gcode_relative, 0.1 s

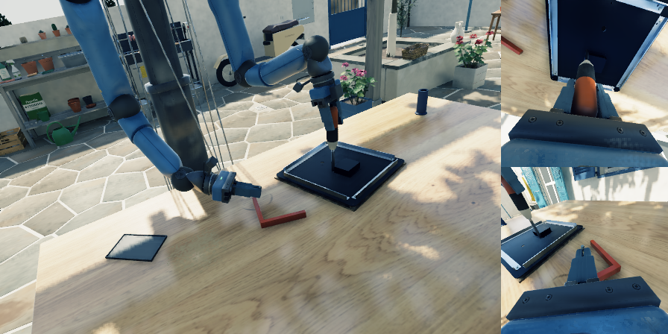R 493 33 836, 62 75 -23, 77 -64 1, 2. L 494 326 951, 22 7 -97, -26 96 1, 38. Base. Camera 1183 -272 1342, -80 35 -49, 47 87 -16

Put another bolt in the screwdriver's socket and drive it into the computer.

T1 G91 G1 X0.0 Y0.0 Z0.0 A0.0 B0.0 C0.0 S3.1
T2 G91 G1 X0.0 Y0.0 Z-0.6 A0.0 B0.0 C0.0 S29.4
